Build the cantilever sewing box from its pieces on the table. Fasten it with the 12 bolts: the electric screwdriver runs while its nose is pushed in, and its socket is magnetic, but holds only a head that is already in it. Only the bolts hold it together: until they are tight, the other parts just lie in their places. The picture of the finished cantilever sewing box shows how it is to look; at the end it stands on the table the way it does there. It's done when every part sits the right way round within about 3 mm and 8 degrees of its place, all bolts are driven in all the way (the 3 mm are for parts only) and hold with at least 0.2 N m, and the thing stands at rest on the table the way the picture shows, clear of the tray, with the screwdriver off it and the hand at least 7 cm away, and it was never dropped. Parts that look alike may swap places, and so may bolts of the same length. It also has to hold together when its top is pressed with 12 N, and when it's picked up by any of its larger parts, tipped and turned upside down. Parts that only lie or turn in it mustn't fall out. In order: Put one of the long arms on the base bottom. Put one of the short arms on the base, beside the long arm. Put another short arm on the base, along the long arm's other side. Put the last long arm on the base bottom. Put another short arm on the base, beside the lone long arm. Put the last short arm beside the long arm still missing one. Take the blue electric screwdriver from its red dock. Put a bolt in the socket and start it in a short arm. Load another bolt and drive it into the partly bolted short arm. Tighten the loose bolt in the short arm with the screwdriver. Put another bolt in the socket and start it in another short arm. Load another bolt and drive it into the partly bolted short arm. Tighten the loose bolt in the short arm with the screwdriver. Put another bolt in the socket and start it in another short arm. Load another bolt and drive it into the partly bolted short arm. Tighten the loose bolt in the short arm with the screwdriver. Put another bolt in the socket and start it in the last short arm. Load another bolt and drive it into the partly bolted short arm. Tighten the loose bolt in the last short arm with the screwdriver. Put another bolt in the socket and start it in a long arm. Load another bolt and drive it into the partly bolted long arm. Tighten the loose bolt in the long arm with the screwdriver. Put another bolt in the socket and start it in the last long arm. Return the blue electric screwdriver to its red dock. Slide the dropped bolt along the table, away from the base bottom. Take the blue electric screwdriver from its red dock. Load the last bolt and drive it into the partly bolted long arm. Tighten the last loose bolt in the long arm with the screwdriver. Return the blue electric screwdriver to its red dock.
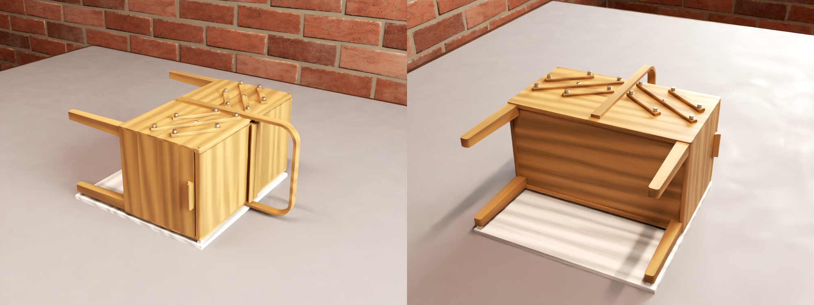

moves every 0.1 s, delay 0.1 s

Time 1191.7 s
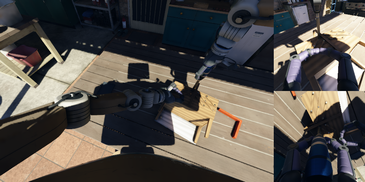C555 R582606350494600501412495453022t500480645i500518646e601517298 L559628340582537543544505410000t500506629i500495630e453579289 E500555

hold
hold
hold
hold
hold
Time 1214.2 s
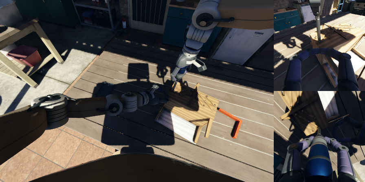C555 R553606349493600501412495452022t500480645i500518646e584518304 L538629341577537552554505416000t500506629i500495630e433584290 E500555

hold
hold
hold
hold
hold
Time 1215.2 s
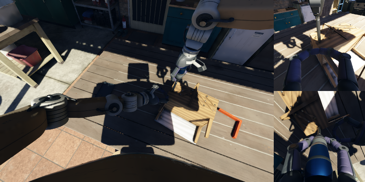C555 R553607349493600501413495452022t500480645i500518646e584518304 L538629341577537551554505416000t500506629i500495630e433584290 E500555

hold
hold
hold
hold
R500499499
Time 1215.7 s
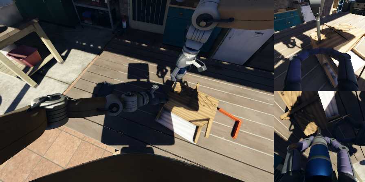C555 R553607349493600501413494451022t500480645i500518646e584518304 L538629341577537552554505416000t500506629i500495630e433584290 E500555

R499498499
R499498498
R499498498
hold
hold
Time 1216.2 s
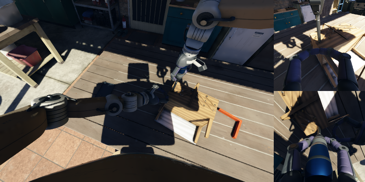C555 R553606348493600501413495452022t500480645i500518646e584518304 L538629341577537551554505416000t500506629i500495630e433584290 E500555

hold
hold
hold
hold
hold
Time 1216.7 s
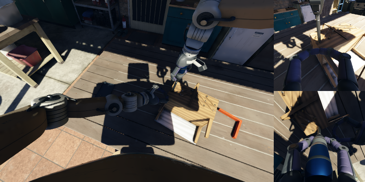C555 R553606348493600501412495452022t500480645i500518646e585518304 L538629341577537551554505416000t500506629i500495630e433584290 E500555

hold
hold
hold
hold
hold
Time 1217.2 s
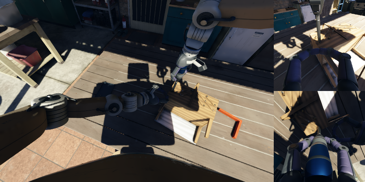C555 R553606348493600501412495452022t500480645i500518646e585518304 L538629341577537551554505416000t500506629i500495630e433584290 E500555

hold
hold
hold
hold
hold
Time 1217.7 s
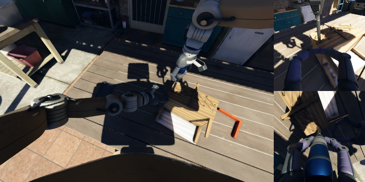C555 R553606348493600501412495452022t500480645i500518646e585518304 L538629341577537551554505416000t500506629i500495630e433584290 E500555

hold
hold
hold
hold
hold
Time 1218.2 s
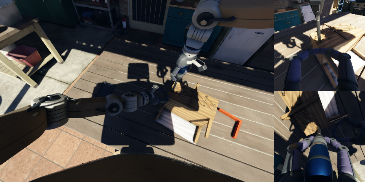C555 R553606348493600501412495452022t500480645i500518646e585518304 L538629341577537551554505416000t500506629i500495630e433584290 E500555

hold
hold
hold
hold
hold
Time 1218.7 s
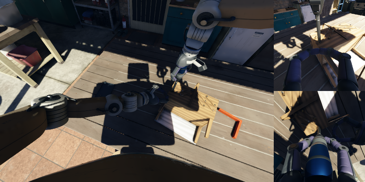C555 R553606348493600501412495452022t500480645i500518646e585518304 L538629341577537551554505416000t500506629i500495630e433584290 E500555

hold
hold
hold
hold
hold
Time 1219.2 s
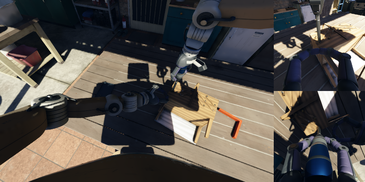C555 R553606348493600501412495452022t500480645i500518646e585518304 L538629341577537551554505416000t500506629i500495630e433584290 E500555

hold
hold
hold
hold
hold
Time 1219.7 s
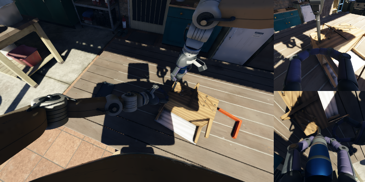C555 R553606348493600501412495452022t500480645i500518646e585518304 L538629341577537551554505416000t500506629i500495630e433584290 E500555

hold
hold
hold
hold
hold
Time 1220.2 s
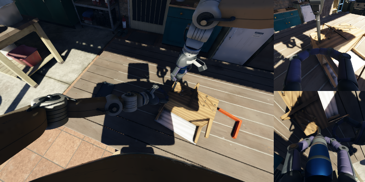C555 R553606348493600501412495452022t500480645i500518646e585518304 L538629341577537551554505416000t500506629i500495630e433584290 E500555

hold
hold
hold
hold
hold
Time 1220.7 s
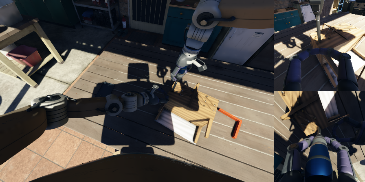C555 R553606348493600501412495452022t500480645i500518646e585518304 L538629341577537551554505416000t500506629i500495630e433584290 E500555

hold
hold
hold
hold
hold
